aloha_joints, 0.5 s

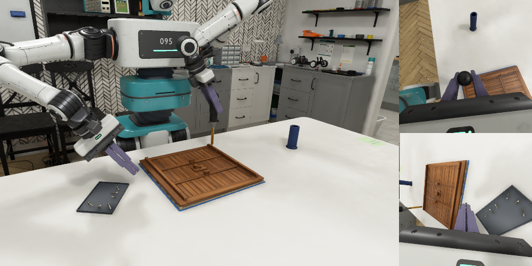R joints 68 75 -89 111 -69 51 20, 396 -221 68, 7 60 -80, 5 -80 -60, 2. L joints 124 9 -115 127 -66 86 7, 277 148 184, 4 49 -87, 100 -9 0, 34. Torso joints 339. Base. Camera 1107 -431 457, -80 49 -35, 51 86 3
[2.166, 0.156, -2.013, 2.212, -1.148, 1.494, 0.131, 0.27, 1.181, 1.314, -1.550, 1.942, -1.211, 0.884, 0.350, 0.01, 0.339, 0.000, 0.000, 0.000]

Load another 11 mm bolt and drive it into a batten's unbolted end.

[2.155, 0.152, -2.030, 2.219, -1.173, 1.476, 0.144, 0.00, 0.993, 1.270, -1.446, 1.830, -0.793, 0.787, -0.673, 0.00, 0.339, 0.000, 0.000, 0.000]
